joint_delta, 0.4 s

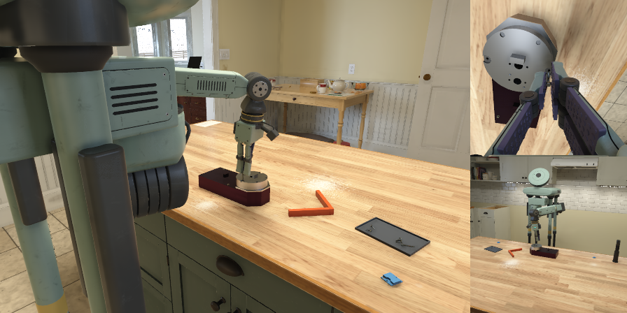R joints -74 108 91 106 80 90 45, 676 194 881, -2 15 -99, -98 -21 -1, 6. Torso joints 620. Base. Camera -3 -406 1222, 69 65 -32, 68 -73 -1

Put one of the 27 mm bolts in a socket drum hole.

R510502508495501508498494 B500500500
